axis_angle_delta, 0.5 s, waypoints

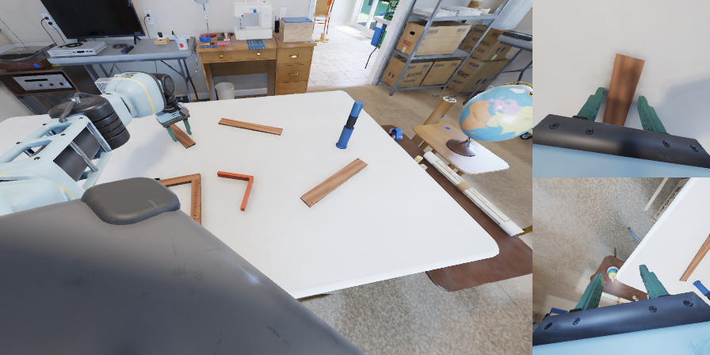R 415 -310 1049, 21 0 -98, 0 100 0, 62. L 504 703 785, 0 0 -100, -98 19 0, 58. Base. Head 35 50. Camera 194 44 1254, 53 37 -77, 57 -82 0

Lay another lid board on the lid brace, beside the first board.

right position: 0.0 0.0 0.0
left position: 0.1 0.1 -0.8; rotation: 0.97 -0.25 -0.06 0.2
base: 0.0 0.0 0.0
